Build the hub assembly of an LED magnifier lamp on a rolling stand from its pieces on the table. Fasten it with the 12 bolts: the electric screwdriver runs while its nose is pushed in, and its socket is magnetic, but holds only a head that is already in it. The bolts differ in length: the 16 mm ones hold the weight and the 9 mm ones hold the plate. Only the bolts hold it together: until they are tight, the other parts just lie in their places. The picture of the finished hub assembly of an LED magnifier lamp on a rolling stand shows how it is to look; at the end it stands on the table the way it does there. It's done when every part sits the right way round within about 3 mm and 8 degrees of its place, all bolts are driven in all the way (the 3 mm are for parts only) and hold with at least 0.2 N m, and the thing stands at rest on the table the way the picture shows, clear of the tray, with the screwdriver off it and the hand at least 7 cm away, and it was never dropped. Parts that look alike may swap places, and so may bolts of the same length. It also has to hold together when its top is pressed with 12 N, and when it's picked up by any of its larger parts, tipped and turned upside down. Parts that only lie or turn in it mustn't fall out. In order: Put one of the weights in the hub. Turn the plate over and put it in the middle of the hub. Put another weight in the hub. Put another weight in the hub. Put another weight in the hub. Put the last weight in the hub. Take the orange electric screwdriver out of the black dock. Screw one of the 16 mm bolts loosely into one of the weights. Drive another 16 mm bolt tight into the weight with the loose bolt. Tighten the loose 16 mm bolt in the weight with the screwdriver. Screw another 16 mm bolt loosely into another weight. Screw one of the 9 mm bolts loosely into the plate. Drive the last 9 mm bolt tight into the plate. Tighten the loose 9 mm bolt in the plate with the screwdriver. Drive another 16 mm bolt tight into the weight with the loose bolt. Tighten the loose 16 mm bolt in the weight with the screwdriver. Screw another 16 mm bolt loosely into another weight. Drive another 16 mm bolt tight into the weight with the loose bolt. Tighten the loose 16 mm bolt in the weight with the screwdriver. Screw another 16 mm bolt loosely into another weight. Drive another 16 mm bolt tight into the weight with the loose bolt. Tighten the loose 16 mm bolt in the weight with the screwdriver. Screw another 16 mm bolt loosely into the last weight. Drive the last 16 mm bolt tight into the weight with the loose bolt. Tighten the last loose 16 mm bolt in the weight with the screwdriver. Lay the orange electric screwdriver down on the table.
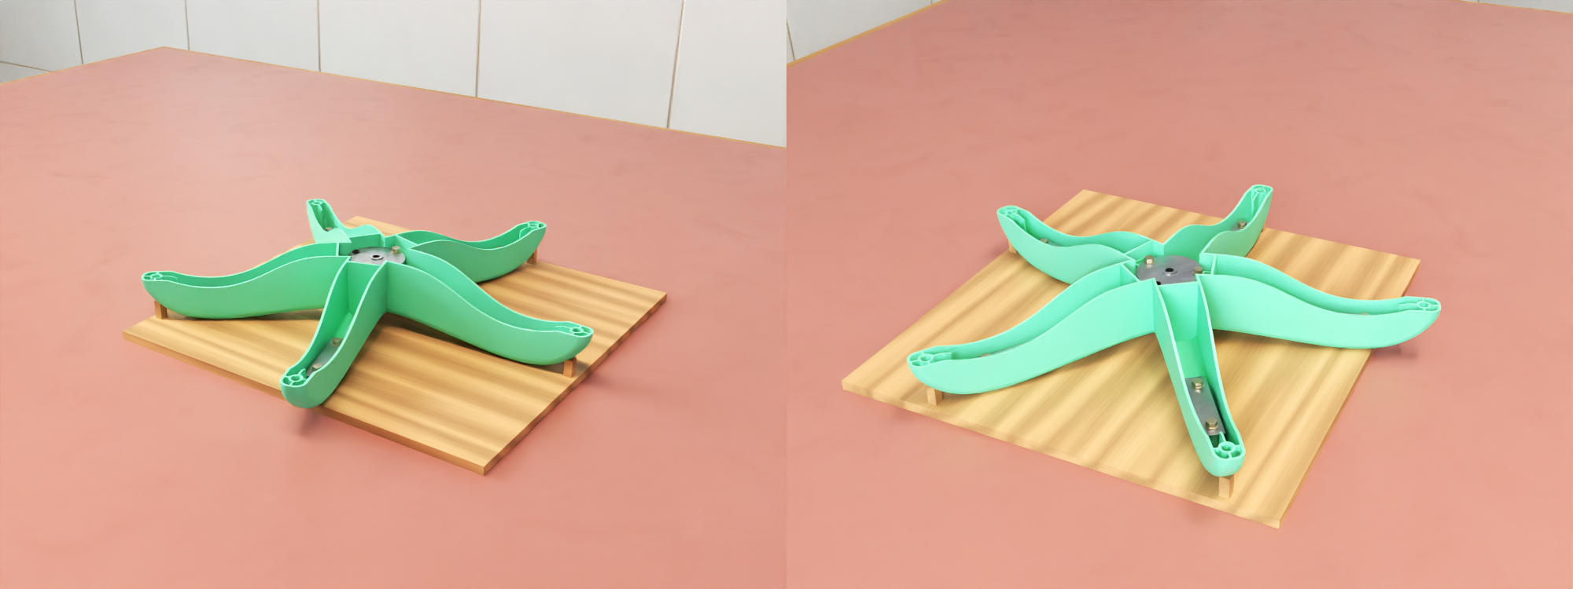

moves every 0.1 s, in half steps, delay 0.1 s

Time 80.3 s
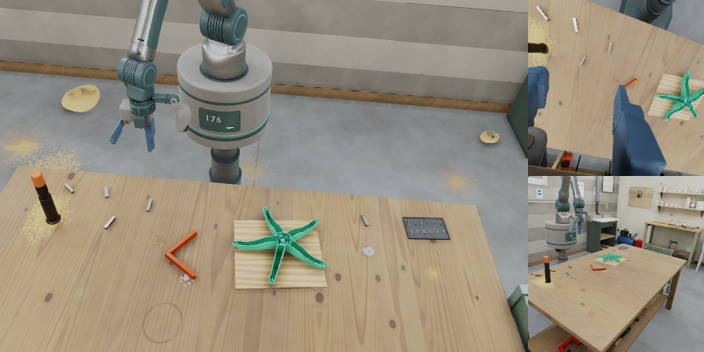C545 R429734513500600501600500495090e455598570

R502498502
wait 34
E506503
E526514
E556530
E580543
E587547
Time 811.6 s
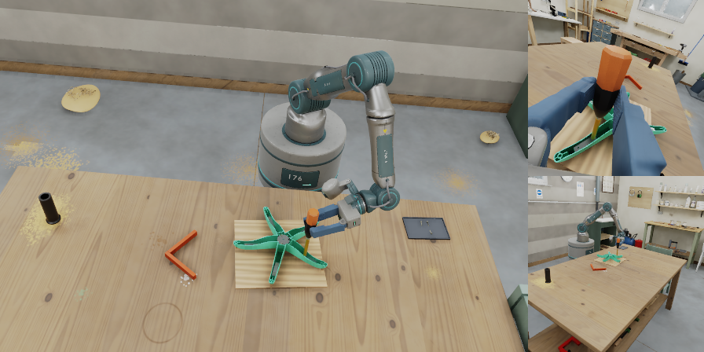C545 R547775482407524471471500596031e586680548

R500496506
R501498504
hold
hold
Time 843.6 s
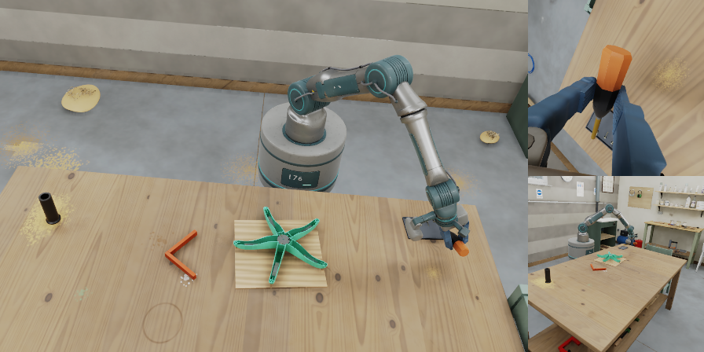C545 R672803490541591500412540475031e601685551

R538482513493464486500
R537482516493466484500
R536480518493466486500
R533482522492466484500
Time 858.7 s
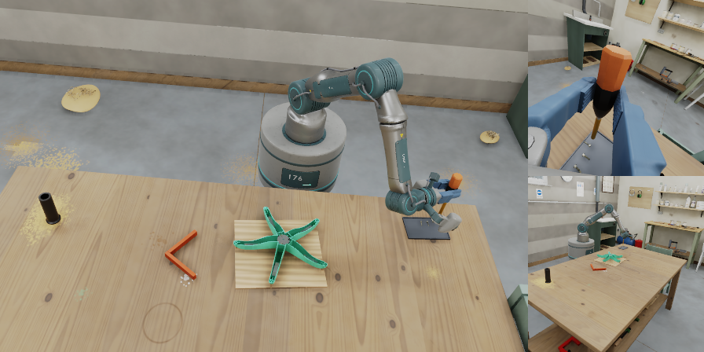C545 R677777525586524544545500411031e593684547

hold
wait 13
R499494502
R505488498504500506500
R513482493506500514500
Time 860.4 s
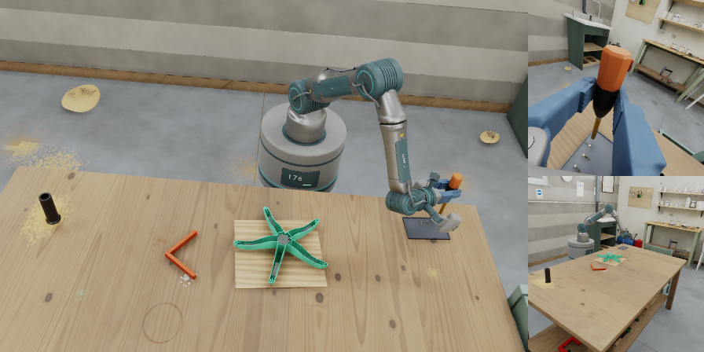C545 R677777525586524544545501411031e593684546

R524486487509500522500
R530498480512502527500
R533510476514506531500
R531514476512508533500
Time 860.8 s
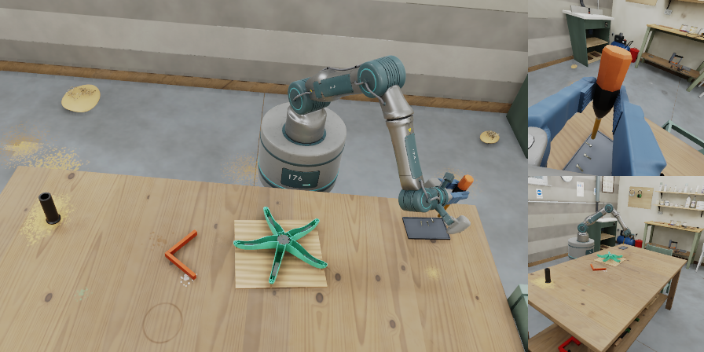C545 R682775522582533546544513411031e595684548

R531516477512512534500
R527516475512514533500
R522518473512516530500
R519518470511518529500
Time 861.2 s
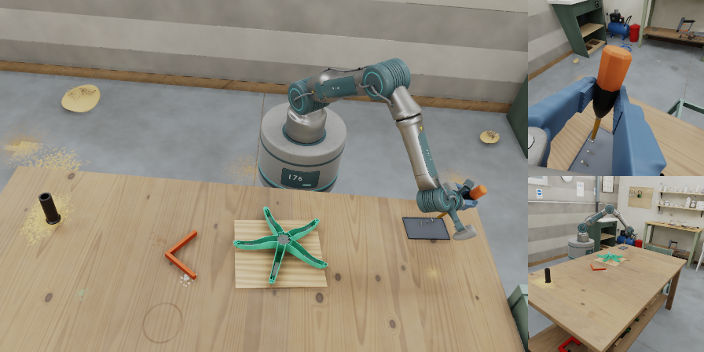C545 R688779517576548544532531411031e599686549

R516520469513522529500
R514520470512524530500
R508522470509524528500
R505520469509524525500
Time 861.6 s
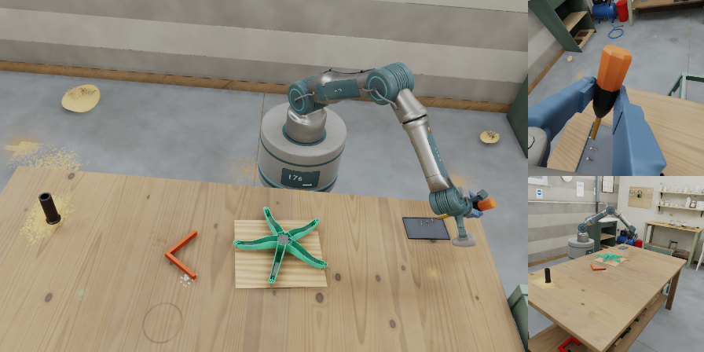C545 R693785509569562537508545411031e602689548

R499520468510526525500
R495520466511528524500
R492520467510530522500
R488518468508530520500
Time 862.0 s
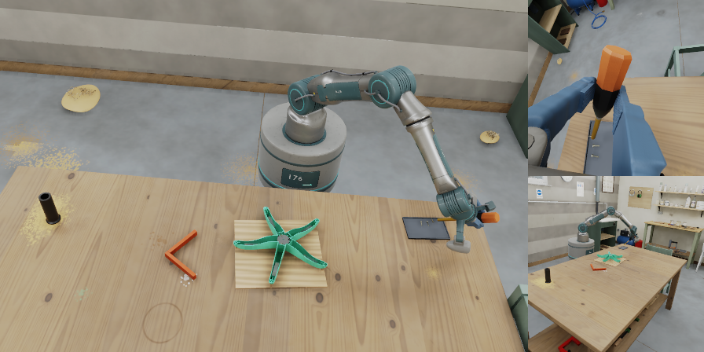C545 R693790502564571530483551416031e604691548

R484514468508530521500
R481514467509530520500
R478516469507532519500
R474516471507532517500
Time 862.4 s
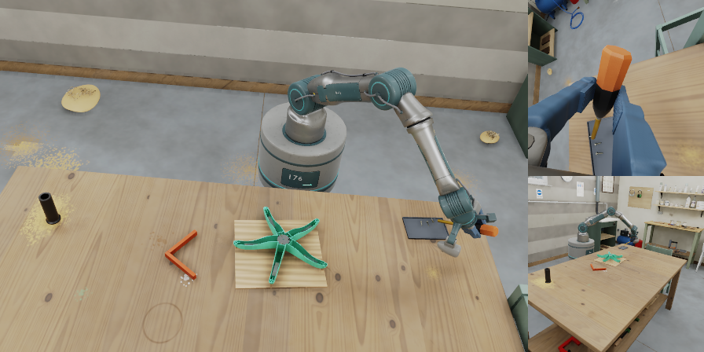C545 R690795495558579521457551425031e604692547

R469514475508532516500
R468512477508534517500
R466510479509534516500
R467508479507534516500
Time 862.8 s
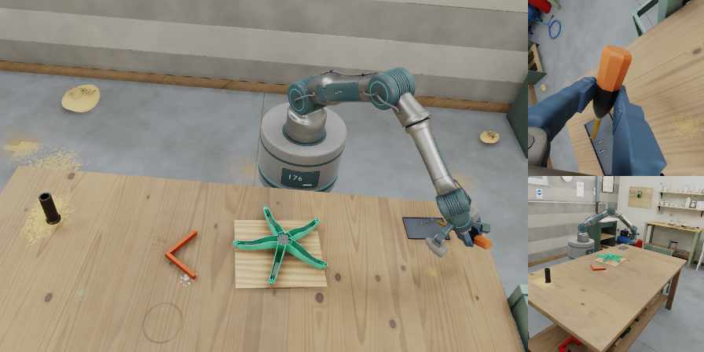C545 R684799489553584512435549442031e603692547

R461510480506534514500
R460510483507534513500
R459506485506534512500
R460504489507532511500
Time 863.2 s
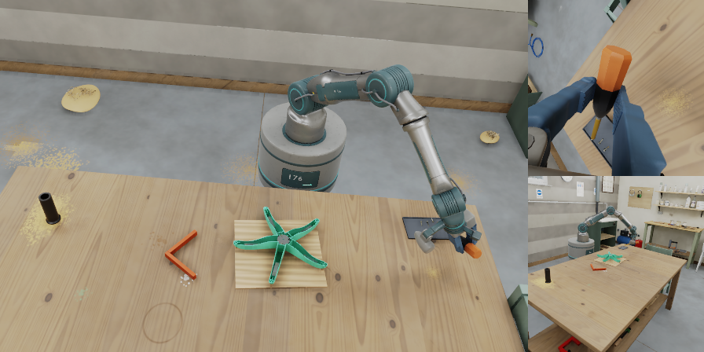C545 R676801485546589504418544462031e602690547

R463504494504528509500
R469506497503524508500
R477514499503518508500
R485518499502512505500
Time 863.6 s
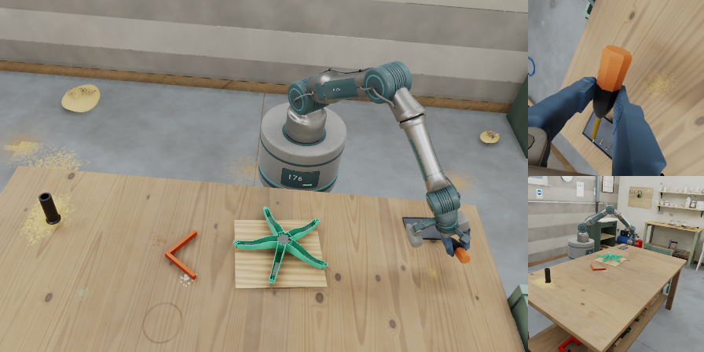C545 R670804483540591498410539481031e600688548

R491514501
R495504503500502500500
hold
hold
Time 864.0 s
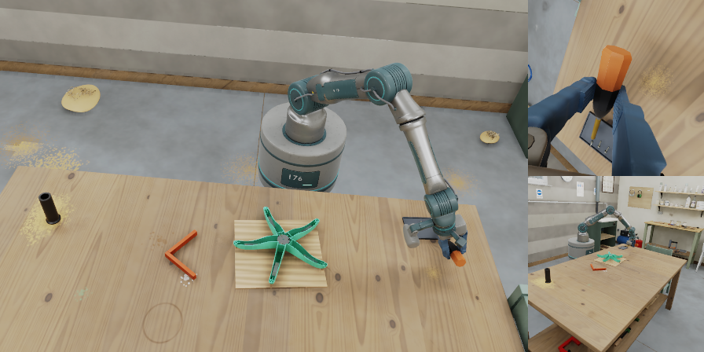C545 R668807483539592498409538485031e601689547

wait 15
R498496506
R498498516
R499500527
R498504529
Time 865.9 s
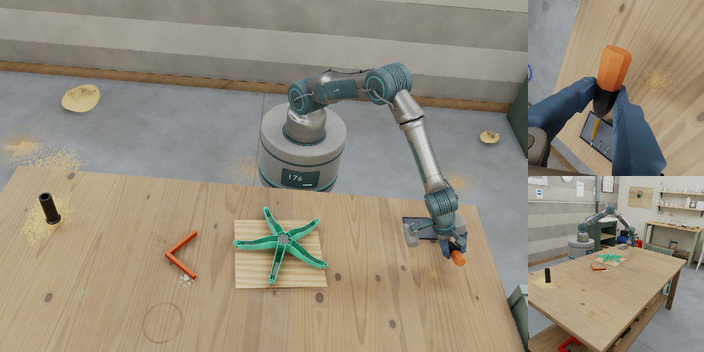C545 R668807484539592498409538485031e601688548

R497506524
R495506517
R496504513
R497502512
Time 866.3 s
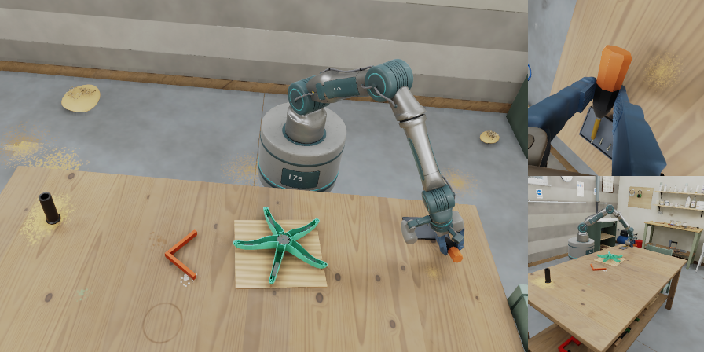C545 R668809489539592498409538485031e601687549

R499500510
R500498508
R498498506
hold
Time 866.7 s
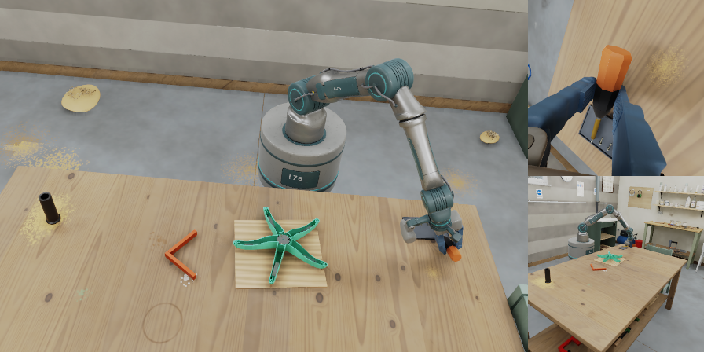C545 R668810491539592498409538485031e601687550

R497496503
R499496504
R498496506
R498496506
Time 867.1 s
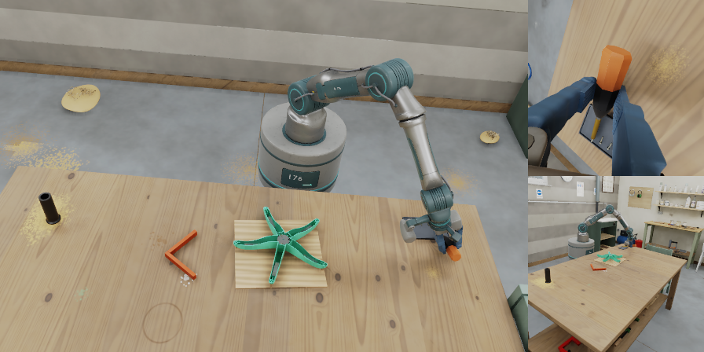C545 R668810491539592498409538485031e601687550

hold
R498494499
R499494498
R497490495
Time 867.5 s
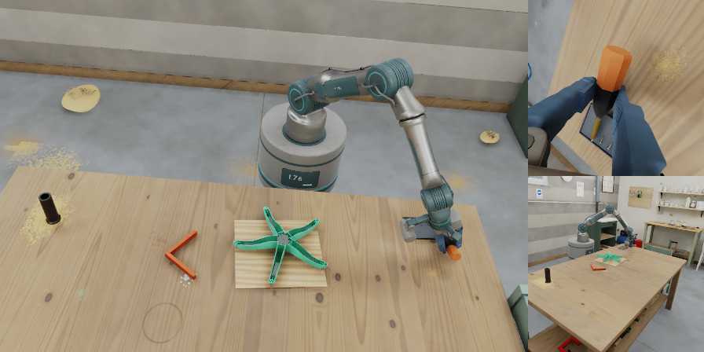C545 R668810491539592498409538485031e601686550

R498484493
R500476494
R499474496
R498482499
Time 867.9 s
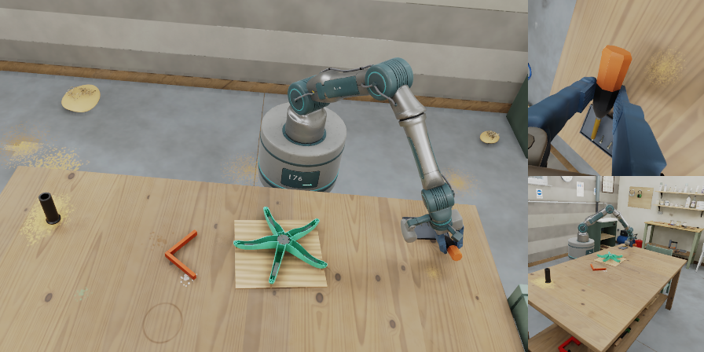C545 R668809490539592498409538484031e601686550

hold
hold
hold
hold
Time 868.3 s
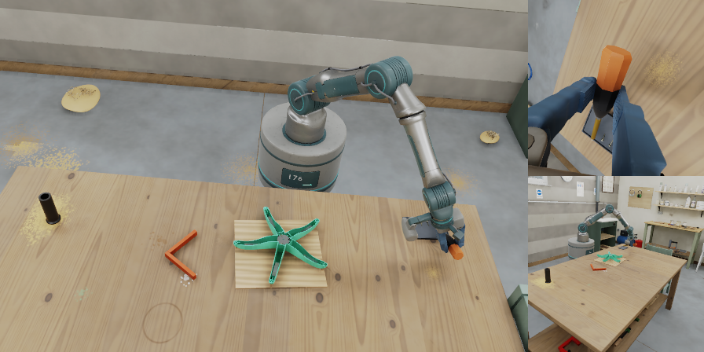C545 R668806489539592498409538485031e601685551

hold
hold
hold
R499494502
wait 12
R494490500
R480478497499506498500
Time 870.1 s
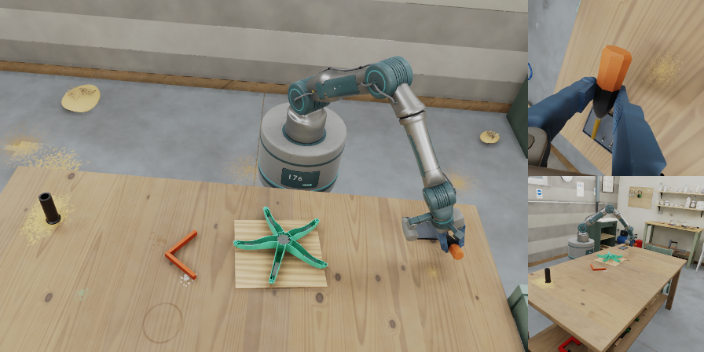C545 R668806489539592498409538485031e601685551

R461466491494512498500
R435462487490516497500
R417466485488520499500
R406468483486526499500
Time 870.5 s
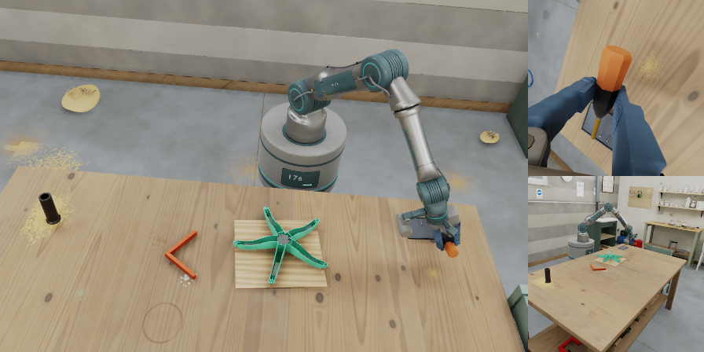C545 R661802488539592492408538490031e596680553

R401468484484528501500
R399466485482526502500
R399466486480526503500
R398468489480528506500
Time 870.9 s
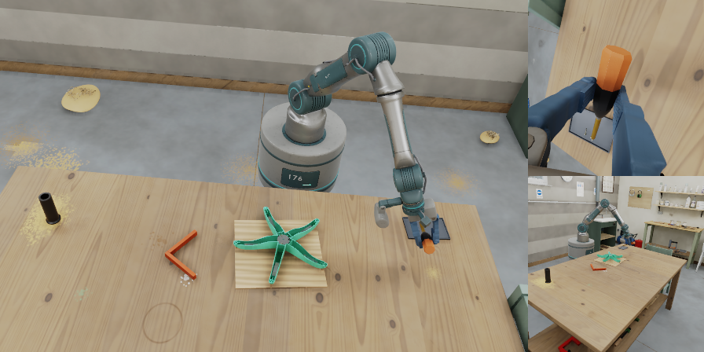C545 R644796484537590476408538501031e585670559

R398468493478528507500
R401466496477526508500
R405464501477524507500
R411466500477524510500
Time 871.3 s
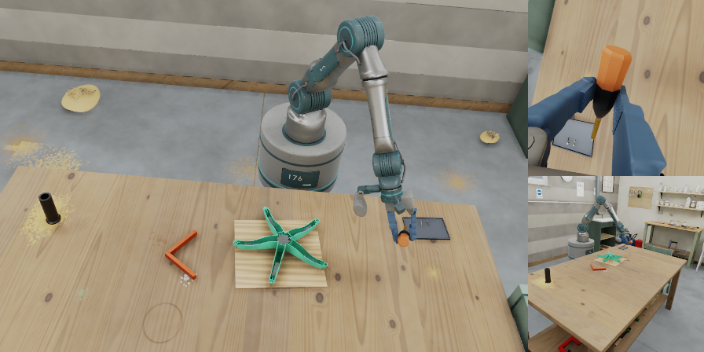C545 R621789481526585454408536514031e577662568

R411470497478524511500
R408470497479524514500
R410466499478524515500
R411466500476524517500
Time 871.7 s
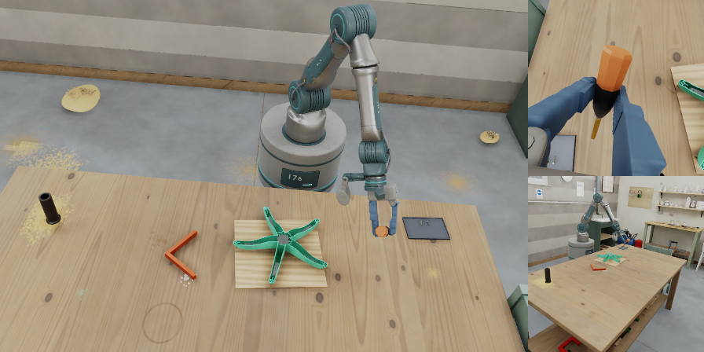C545 R606783481514579440409533523031e572657575

R415464497475524518500
R420464496477524521500
R422464495479526521500
R426468496480526522500
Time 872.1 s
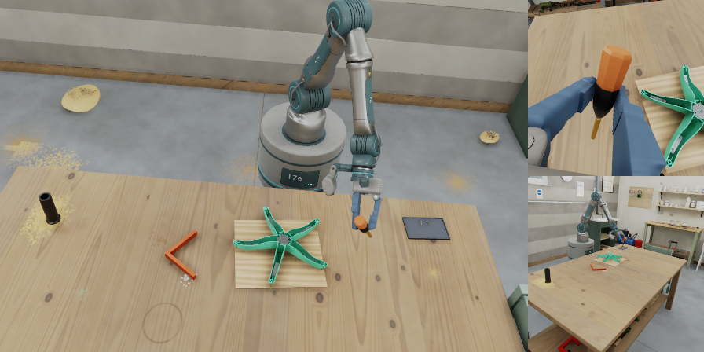C545 R588777480494568427409527533031e570655579

R428470495479524524500
R434470492481522526500
R437470492482524527500
R442472490484524526500
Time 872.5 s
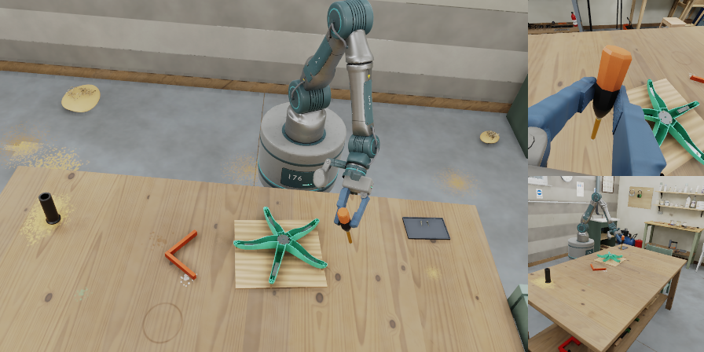C545 R571770479469553421413517546031e571656577

R446476491485524526500
R453480491485522527500
R460484492486522524500
R468492490488518520500
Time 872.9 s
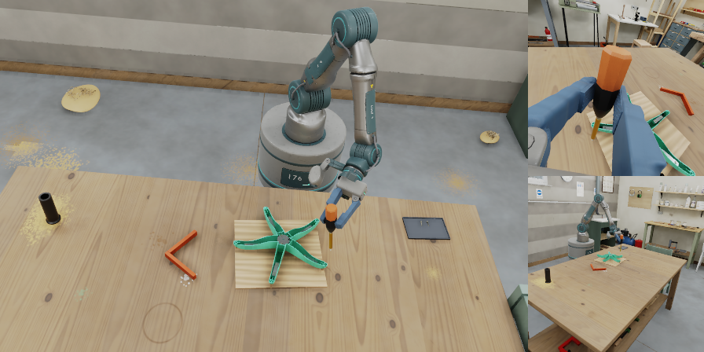C545 R559766477447537423419506559031e574660570

R474500491493516517500
R482512498495510512500
R490520501495506507500
R496518501
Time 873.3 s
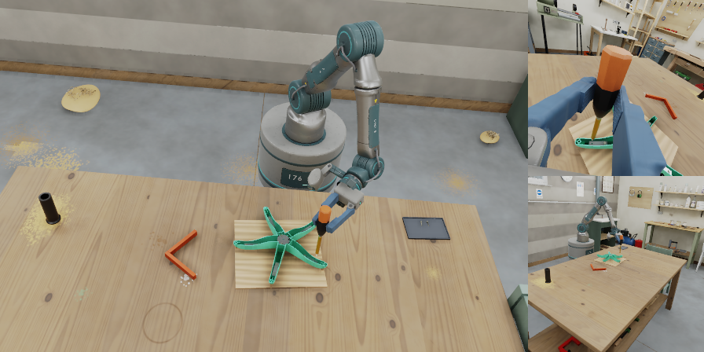C545 R554766475436526428426501567031e578666562

hold
hold
hold
hold
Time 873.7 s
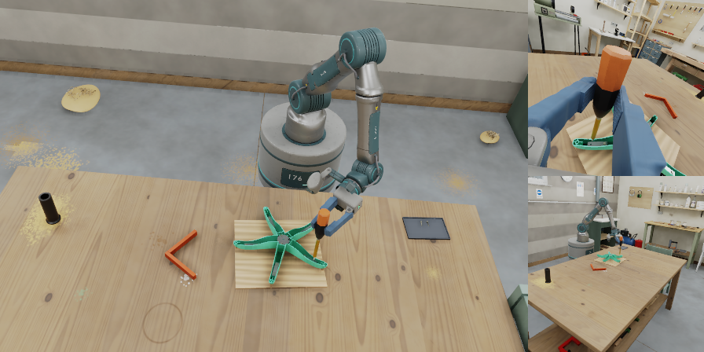C545 R553769475434524429427500568031e579668559

hold
hold
hold
hold
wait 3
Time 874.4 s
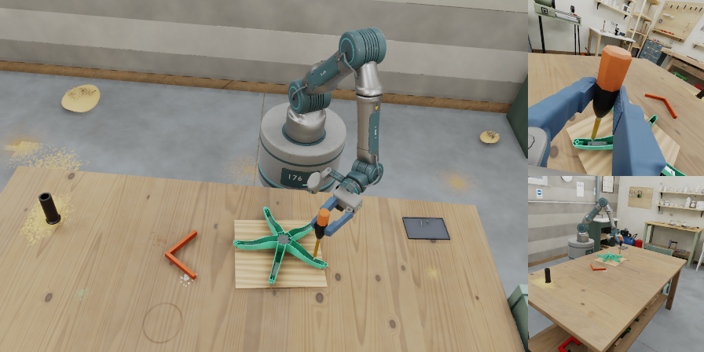C545 R553769475434524429427500568031e579668559

hold
hold
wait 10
R500498503
R503500506
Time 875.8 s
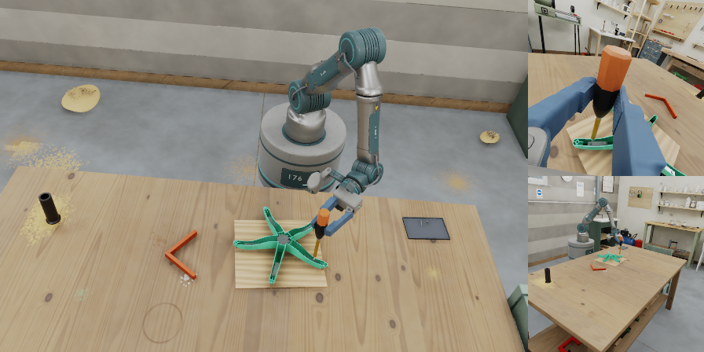C545 R553769475434524429427500568031e579668559

R505502506
R504504504
R500506503
R500506503
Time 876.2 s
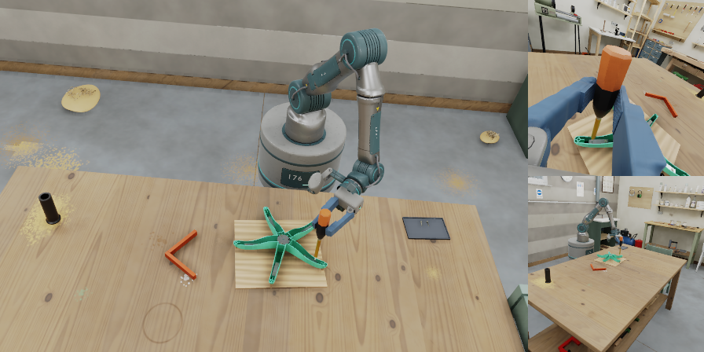C545 R554770475434524429427500568031e580669559

R500504503
R500502503
R497502503
hold
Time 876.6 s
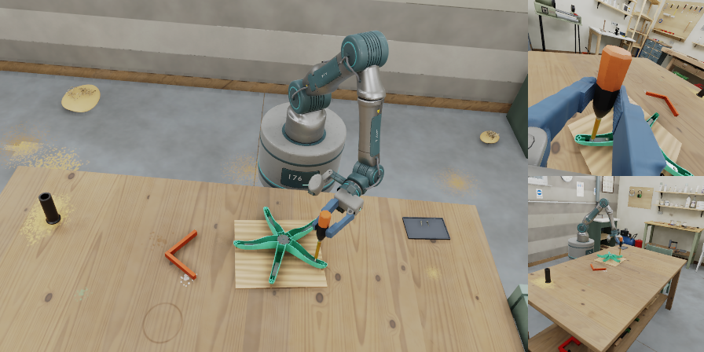C545 R555772475434524429427500568031e581670557

R499500501
R499500501
R499500501
hold
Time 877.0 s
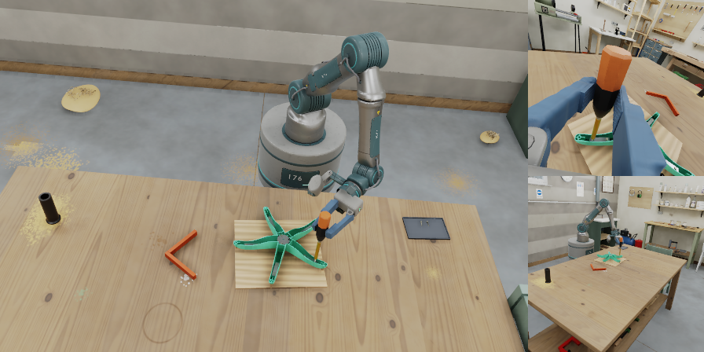C545 R555773475434524429427500568031e581670557

R499500501
R499502501
R499496501
hold
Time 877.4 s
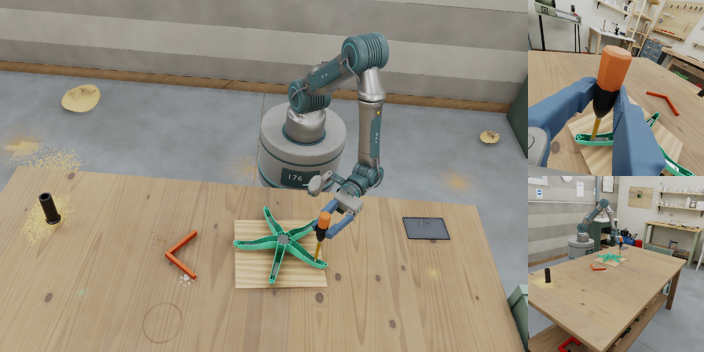C545 R555773475434524429427500568031e581670556

hold
hold
R498496504
hold
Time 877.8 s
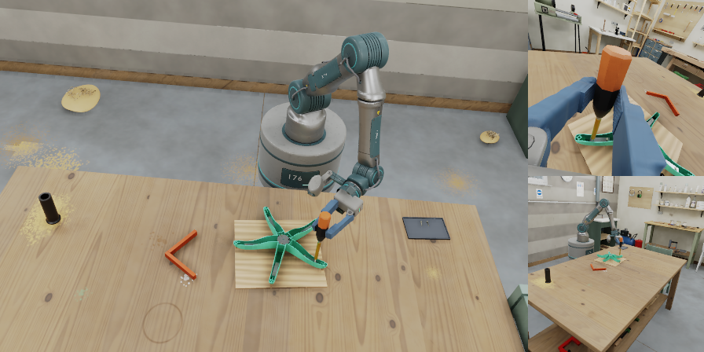C545 R555773475434524429427500568031e581670557

hold
hold
hold
hold
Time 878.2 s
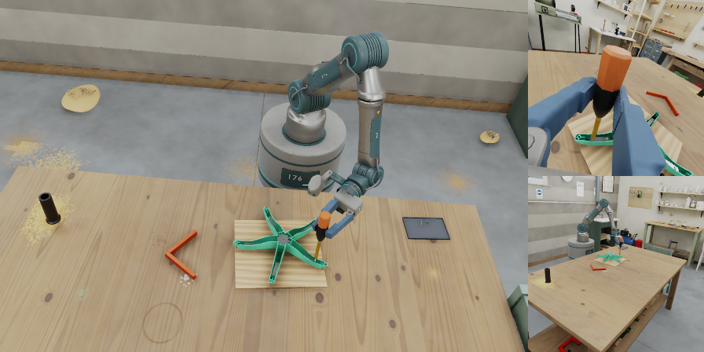C545 R555773475434524429427500568031e581670557

R497498503
hold
R494498503
R493498501
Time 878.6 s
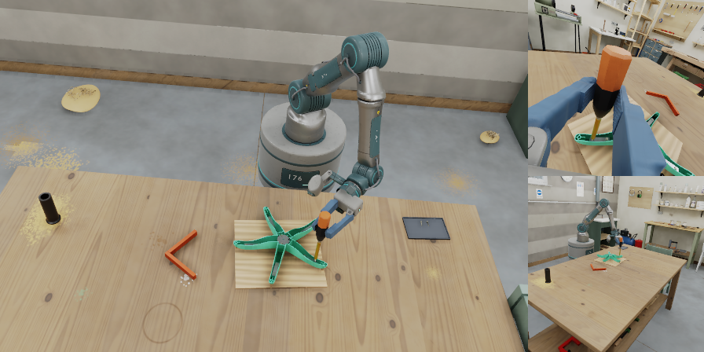C545 R554773476434524429427500568031e581670557

hold
R499498501
hold
R503496503
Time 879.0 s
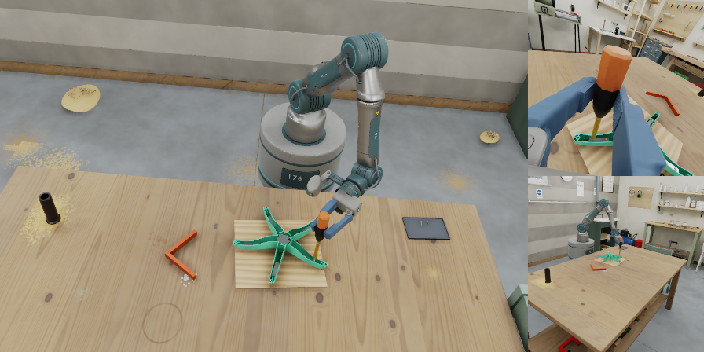C545 R554773475434524429427500568031e581670556

hold
R500498503
R497500503
R497502503
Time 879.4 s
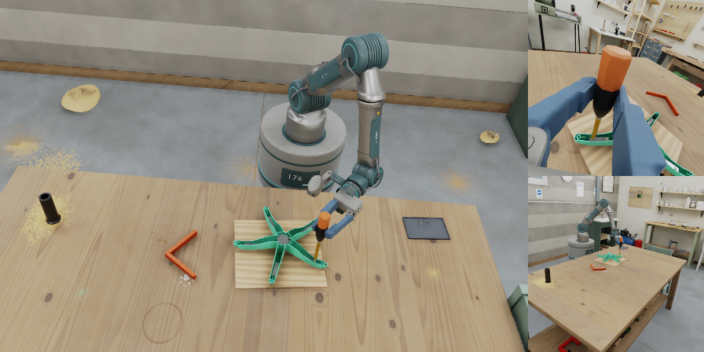C545 R554773475434524429427500568031e581670556

R497502503
R497502503
R497502503
hold
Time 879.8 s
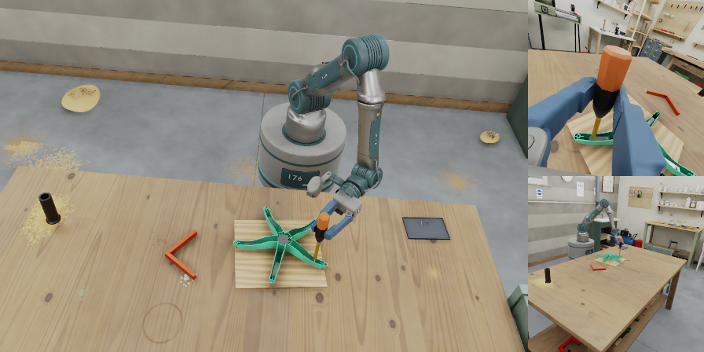C545 R554774476434524429427500568031e582671556

R499500501
R499500501
R499500501
R500500503
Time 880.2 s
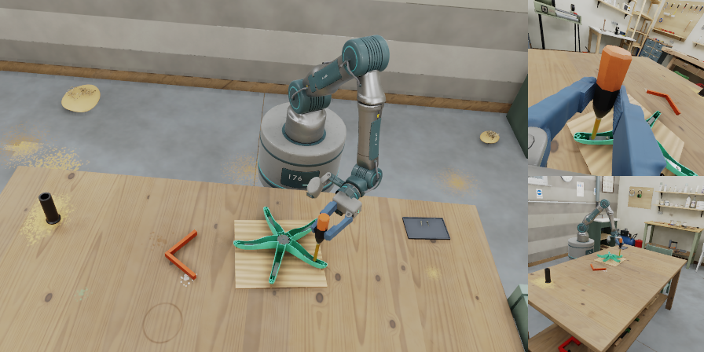C545 R554775475434524429427500568031e582672555

hold
hold
hold
hold
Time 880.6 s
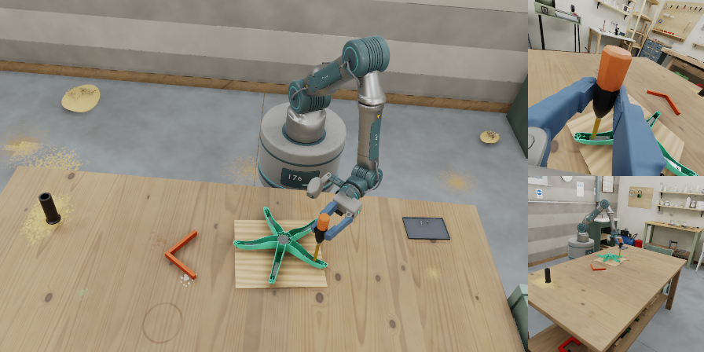C545 R554775475434523429427500568031e582672555

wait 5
R499500501
R499502501
R497504503
hold
R499502501
R499502501
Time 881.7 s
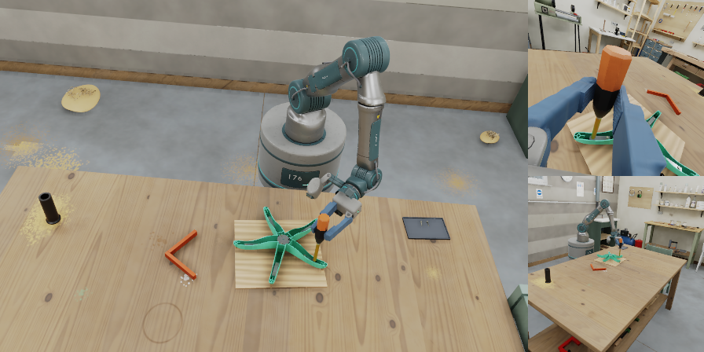C545 R554775476434523428427501568031e582672554

hold
R499502501
hold
hold
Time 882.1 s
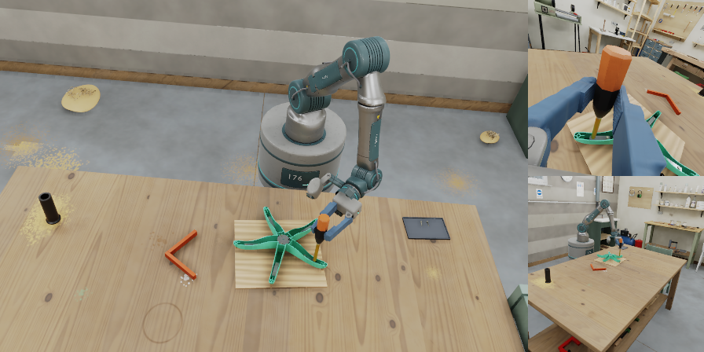C545 R554776475434523429427500568031e582672554

hold
hold
hold
hold
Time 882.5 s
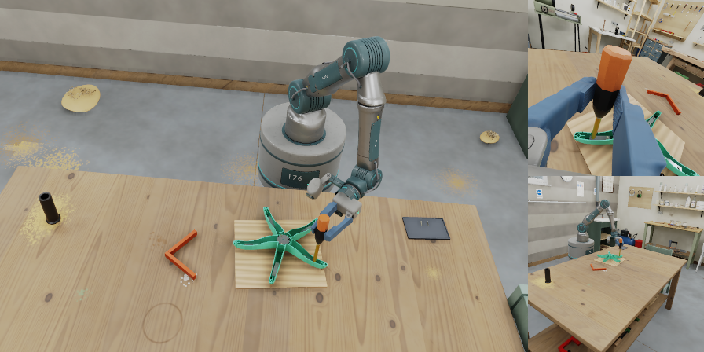C545 R554776475434524429427500568031e582672554

hold
R499502501
hold
hold
